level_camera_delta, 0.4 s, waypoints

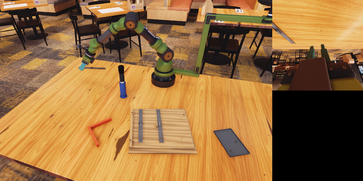R -403 626 1112, -58 81 6, -3 6 -100, 24. Camera 720, -1 60 80, 100 2 0

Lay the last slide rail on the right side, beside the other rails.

R520543640493511478500
